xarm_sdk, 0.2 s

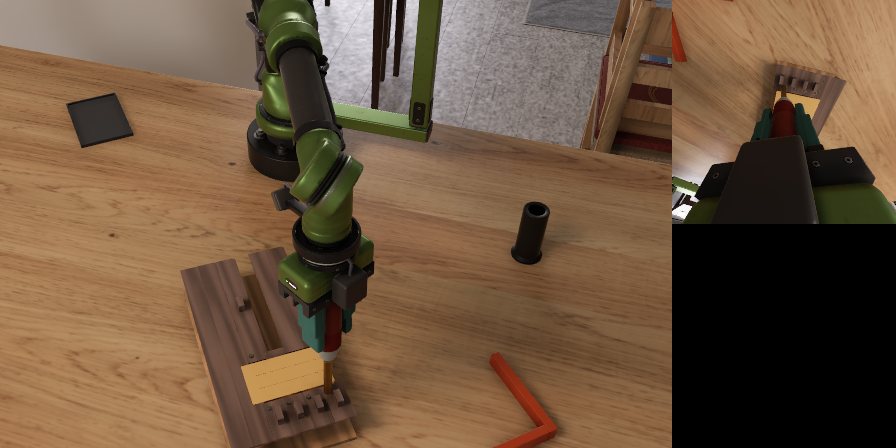R 510 222 173, 0 0 -100, 87 -50 0, 31. Camera 1050 395 856, -70 -21 -68, -29 96 1
arm.set_servo_cartesian([509.7, 222.3, 172.9, 180.0, -0.1, 60.0])
arm.set_gripper_position(282)

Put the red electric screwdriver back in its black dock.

arm.set_servo_cartesian([509.6, 222.8, 173.0, 179.9, 0.0, 59.9])
arm.set_gripper_position(3)
